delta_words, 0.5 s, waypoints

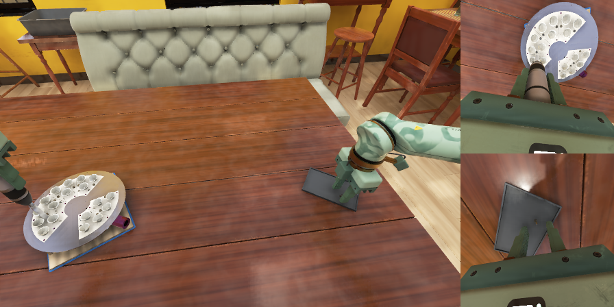R 305 515 356, -5 100 0, 12 0 -99, 34. L -452 368 273, 0 100 1, 99 0 14, 32. Base. Head -8 46. Camera 1302, 0 72 70, 100 0 0

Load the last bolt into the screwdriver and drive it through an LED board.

R away 1 open 22 L down 6 near 1 tipaway 0 close 10 B500500500
